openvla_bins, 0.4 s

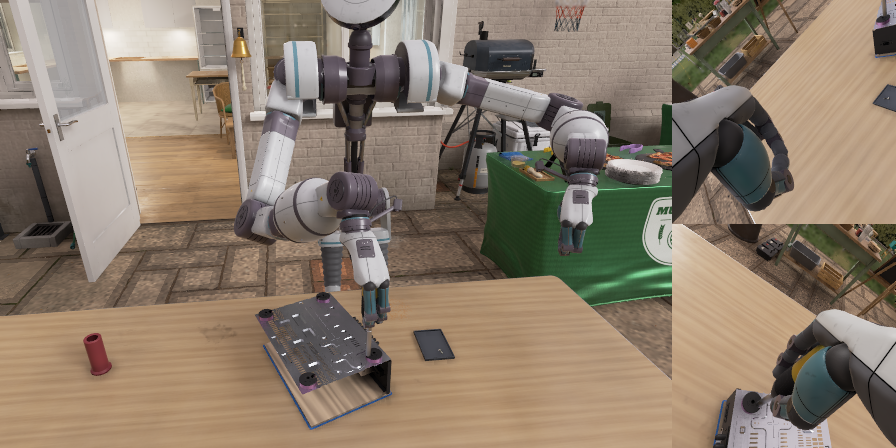R 74 181 919, 2 88 47, 13 46 -88, 24, tips 20 34 153, 34 77 154, 8 80 154. L 568 72 1097, 1 91 42, 30 -40 87, 0, tips 25 -51 133, 28 -66 135, 9 -55 87. Base. Camera 782, -1 -91 -42

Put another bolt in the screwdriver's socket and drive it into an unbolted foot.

129 128 126 128 128 128 19 128 128 128 128 128 128 128 128 128 128 128 128 128 128 128 0 128 128 128 128 128 128 128 128 128 128 128 128
